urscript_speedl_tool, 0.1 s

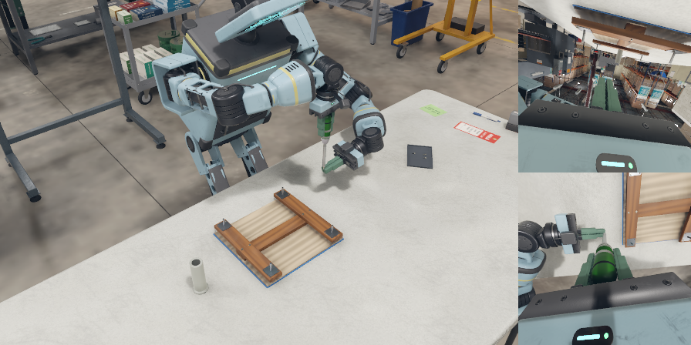R 177 826 1311, 0 100 0, -72 0 -70, 31. L 187 987 1317, -84 21 -50, 51 0 -86, 2. Base. Camera 1122, -3 60 80, 100 4 0

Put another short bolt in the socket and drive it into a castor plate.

speedl(in_tool([0.000, -0.001, 0.009, 0.00, 0.00, -0.66]), a=5) # right
rq_move(255) # right
speedl(in_tool([0.000, 0.000, 0.000, 0.00, 0.00, 0.00]), a=5) # left
rq_move(254) # left
set_base([0.000, 0.000, 0.00])
